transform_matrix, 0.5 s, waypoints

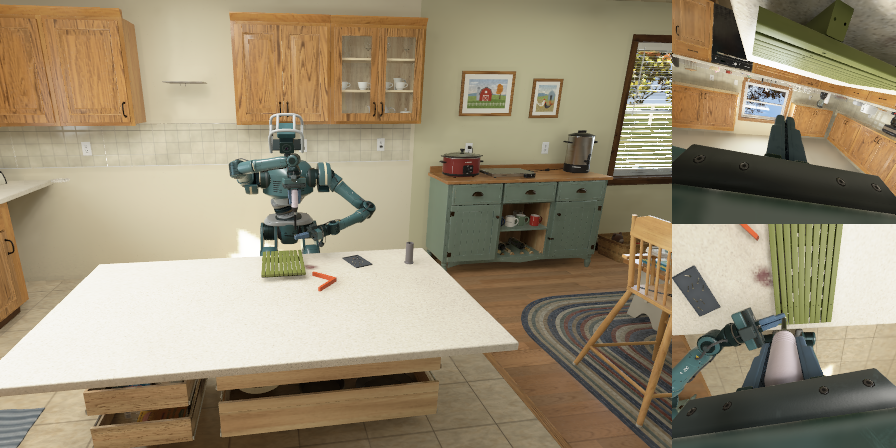R 444 16 1076, 1 0 -100, 17 -99 0, 33. L 436 24 884, 25 -96 -12, 97 25 -1, 2. Base. Camera 2499 -86 1568, -95 14 -29, 15 99 0
right matrix: 0.986 0.169 0.005 0.444 0.169 -0.986 0.001 0.016 0.005 -0.001 -1.000 1.076; gripper: 0.033
left matrix: -0.038 0.967 0.252 0.436 0.111 0.255 -0.961 0.024 -0.993 -0.008 -0.117 0.884; gripper: 0.002
base: 0.000 0.000 0.000

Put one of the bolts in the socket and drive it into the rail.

right matrix: 0.986 0.169 0.005 0.440 0.169 -0.986 0.002 0.015 0.005 -0.001 -1.000 1.066; gripper: 0.001
left matrix: -0.037 0.967 0.251 0.436 0.113 0.254 -0.961 0.024 -0.993 -0.007 -0.119 0.884; gripper: 0.000
